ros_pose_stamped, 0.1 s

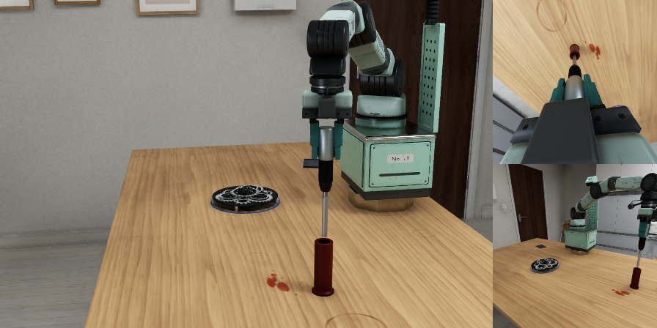R 319 542 307, 0 0 -100, 97 -26 0, 34. Camera 613 1656 594, -11 -96 -26, -99 12 -2
pose: {position: {x: 0.3185, y: 0.5420, z: 0.3073}, orientation: {x: 0.793, y: 0.609, z: -0.001, w: 0.001}}
gripper: {position: 0.0342}

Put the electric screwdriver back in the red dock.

pose: {position: {x: 0.3199, y: 0.5419, z: 0.3032}, orientation: {x: 0.793, y: 0.610, z: -0.002, w: 0.000}}
gripper: {position: 0.0000}
